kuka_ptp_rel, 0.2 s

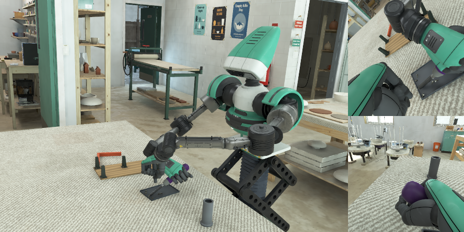R joints 53 17 -55 69 105 -82 -44, 410 49 47, -60 20 -78, 5 98 21, 0, tips 35 62 103, 20 35 72, 5 36 68, -9 32 63, -22 31 60. L joints 85 33 -84 69 109 -60 -54, 588 77 97, 1 1 -100, -15 99 1, 0, tips 21 -44 81, 17 -47 124, 6 -43 74, -10 -40 66, -22 -39 60. Torso joints 229. Base. Camera 1123 1159 686, -47 -84 -25, -88 48 5

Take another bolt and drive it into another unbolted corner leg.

R: PTP_REL {A1 0.49, A2 0.00, A3 -0.43, A4 0.16, A5 -0.65, A6 -0.64, A7 0.58}
R: SET_middle({middle_x 0.6, middle_y 0.1, middle_z -0.9})
L: PTP_REL {A1 0.05, A2 0.01, A3 -0.04, A4 0.13, A5 -0.08, A6 0.04, A7 0.15}
